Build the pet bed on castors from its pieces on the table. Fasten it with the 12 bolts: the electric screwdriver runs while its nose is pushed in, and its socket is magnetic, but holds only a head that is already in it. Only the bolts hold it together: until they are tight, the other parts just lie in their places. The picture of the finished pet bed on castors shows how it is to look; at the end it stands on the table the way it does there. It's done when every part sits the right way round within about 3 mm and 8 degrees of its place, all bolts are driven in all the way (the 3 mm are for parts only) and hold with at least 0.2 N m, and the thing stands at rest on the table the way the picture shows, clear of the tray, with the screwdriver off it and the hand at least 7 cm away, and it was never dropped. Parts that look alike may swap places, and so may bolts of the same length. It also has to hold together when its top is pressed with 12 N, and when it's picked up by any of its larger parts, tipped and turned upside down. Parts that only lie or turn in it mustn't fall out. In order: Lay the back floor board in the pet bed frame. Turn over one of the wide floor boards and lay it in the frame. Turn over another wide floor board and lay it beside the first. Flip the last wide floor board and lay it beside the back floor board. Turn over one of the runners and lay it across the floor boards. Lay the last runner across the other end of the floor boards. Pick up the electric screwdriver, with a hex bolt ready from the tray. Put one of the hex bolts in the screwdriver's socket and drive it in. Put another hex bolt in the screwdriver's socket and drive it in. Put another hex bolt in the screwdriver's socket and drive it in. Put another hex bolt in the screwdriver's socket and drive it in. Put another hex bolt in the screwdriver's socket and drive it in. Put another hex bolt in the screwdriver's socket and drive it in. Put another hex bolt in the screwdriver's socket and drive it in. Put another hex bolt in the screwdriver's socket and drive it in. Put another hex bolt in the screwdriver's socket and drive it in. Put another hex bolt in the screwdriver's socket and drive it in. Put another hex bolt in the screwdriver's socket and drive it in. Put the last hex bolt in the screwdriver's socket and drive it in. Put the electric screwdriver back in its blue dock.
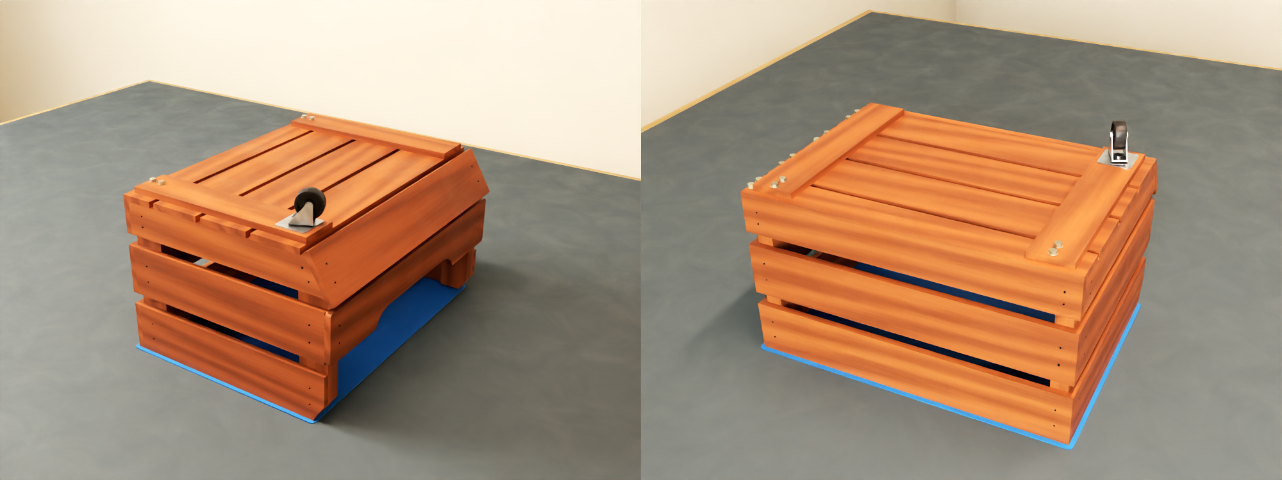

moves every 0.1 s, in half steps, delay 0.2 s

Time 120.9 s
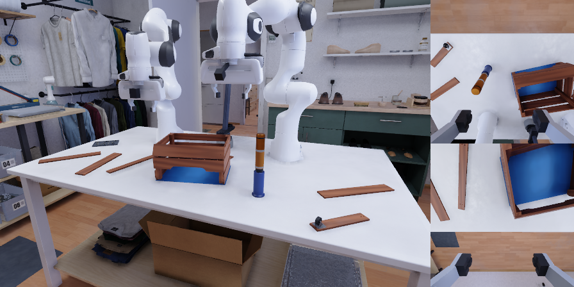C517 R426542506500600500592500461080e427452620 L511524460500600500408500539080e580452556

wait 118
R500500500500500500464
R492504504
R481512509500502500500
R465532516500506500500
R451554523500508500500
R442570528500510500500
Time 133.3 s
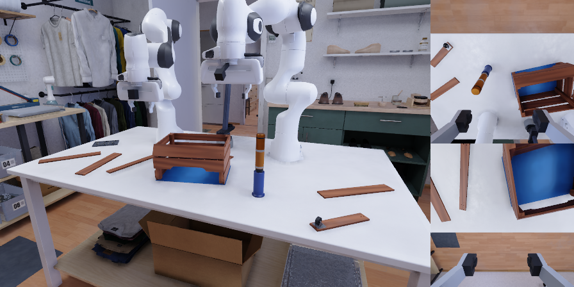C517 R422545508500600500591500459052e427452620 L511524460500600500408500539080e580452556

R440576528500510500500
R440578528500510500500
R442578530500508500500
R442578530498508500500
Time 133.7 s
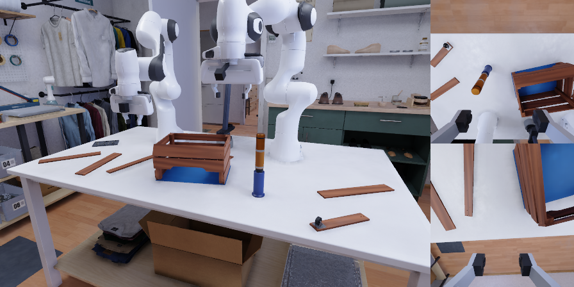C517 R409560513500600500588500453044e421453617 L511524460500600500408500539080e580452556

R442578530498508502500
R442580530500510502500
R444582527500510500500
R444584527500508500500
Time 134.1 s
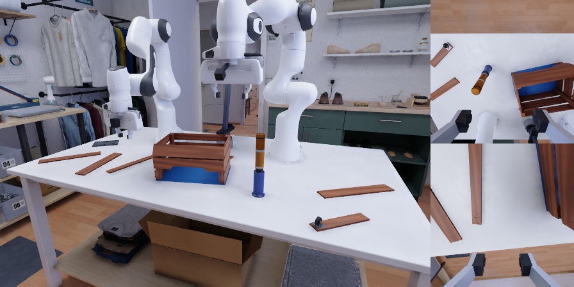C517 R397577519500600500585500447044e411455612 L511524460500600500408500539080e580452556

R444582527500508500500
R447580525498508500500
R451578523498508500500
R465564516e454532473
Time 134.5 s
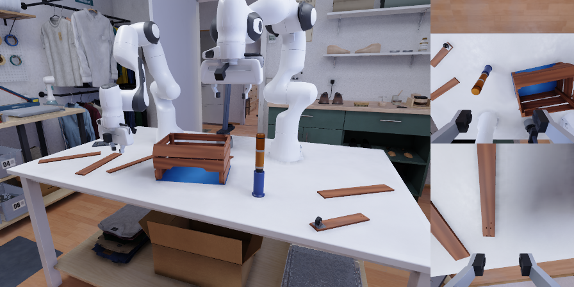C517 R385595525500600500581500442044e398462605 L511524460500600500408500539080e580452556

R479542509500504502500
R490520503
hold
hold
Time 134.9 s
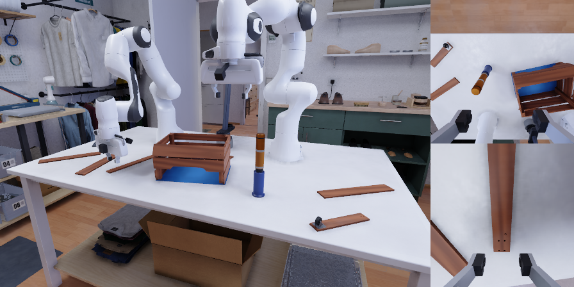C517 R379605528500600500580500440044e391467600 L511524460500600500408500539080e580452556

R500498500
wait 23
R504498506
R513498517
R526500532
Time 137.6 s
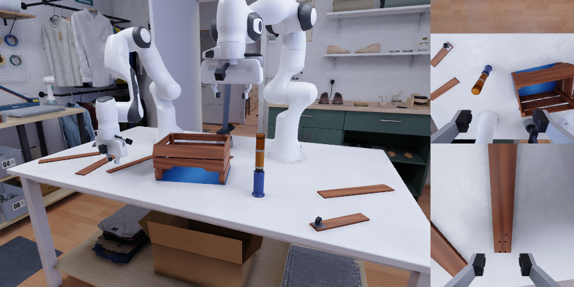C517 R380605528500600500580500440044e392466600 L511524460500600500408500539080e580452556

R537506548
R537508546
R526510534
R513506517
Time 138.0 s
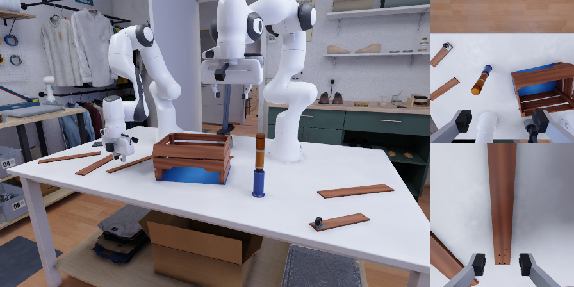C517 R386605536500600500580500440044e396464602 L511524460500600500408500539080e580452556

hold
hold
R500500500
hold
hold
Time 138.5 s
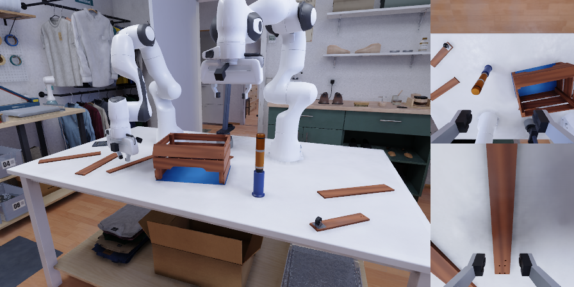C517 R388606539500600500580500440044e396463602 L511524460500600500408500539080e580452556

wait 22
R500508500
R500520500
R500528500
R500530500
R500524498
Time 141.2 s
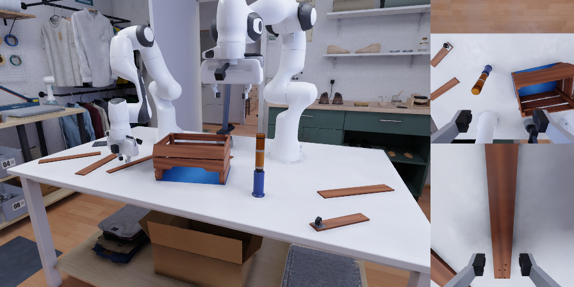C517 R388610539500600500580500440044e395465600 L511524460500600500408500539080e580452556

R500516500
R498510500
R500510500
R500508500
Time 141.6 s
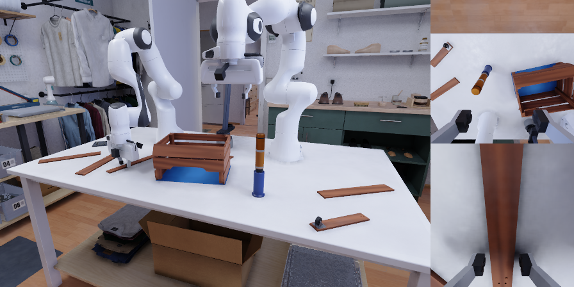C517 R388614539500600500580500440044e393468596 L511524460500600500408500539080e580452556

hold
hold
R500498500500500500460
R500500500500500500460
R500500500500500500460
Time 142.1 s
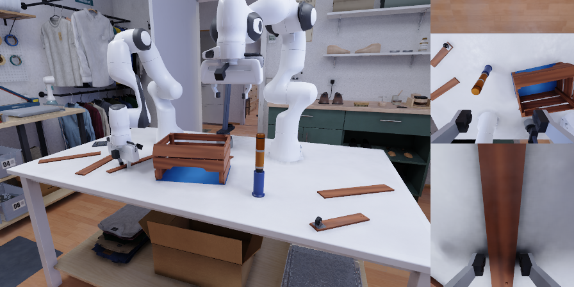C517 R388615539500600500580500440044e393469595 L511524460500600500408500539080e580452556

R500500500500500500490
R500500500500500500490
R500500500500500500490
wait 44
L500500500500500500482
R500494500 L508498498500502500500
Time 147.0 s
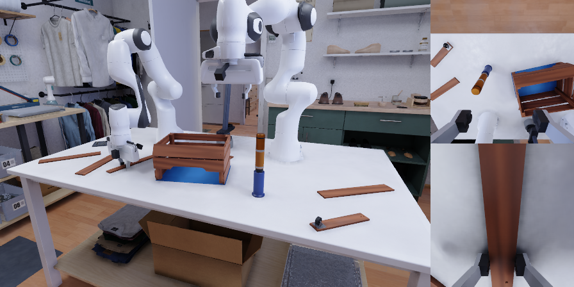C517 R388615539500600500580500440031e393469596 L511524460500600500408500539080e580452556

R500486500 L522496493500504500500
R502466500 L545504483500508500500
R504446500500498500500 L569518476500512500500
R510422493500494500500 L588530471500514500500
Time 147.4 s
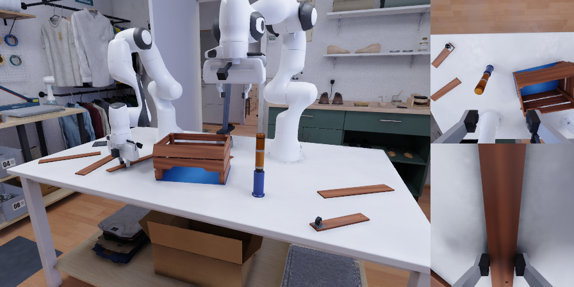C517 R388611539500600500580500440031e394466598 L516524458500600500409500542062e581451557

R520408493500488498500 L594538470500516500500
R533402490500482500500 L594542470500518500500
R545406487502476500500 L595544474500518500500
R557414485502470500500 L595544476500516500500
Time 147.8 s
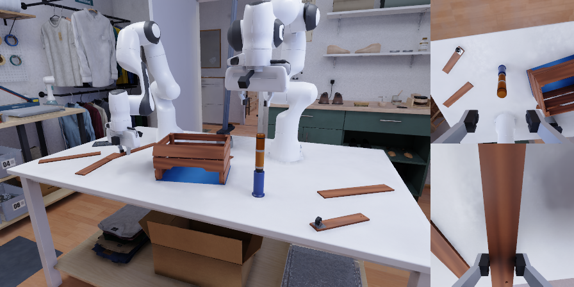C517 R392593537500600499584499446031e407456612 L535532452500600500415500553062e585451557

R569422484502464500500 L593544478498516500500
R581430485502458500500 L593544480498516500500
R587436489502452500500 L593546482500516498500
R592444494500450500500e569500552 L595550486500516498500
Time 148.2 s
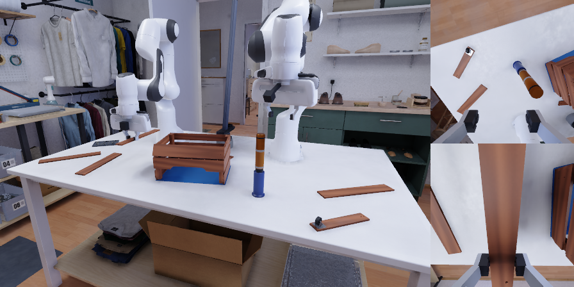C517 R406576534500600500595500470031e428452623 L555542447499600500423499564062e587451556

R596452500500448500500 L594552492498516500500
R601460506502446500500 L596552498498516500500
R601468514502446498500 L594550500500518498500
R601474518500444498500 L594552504500518498500
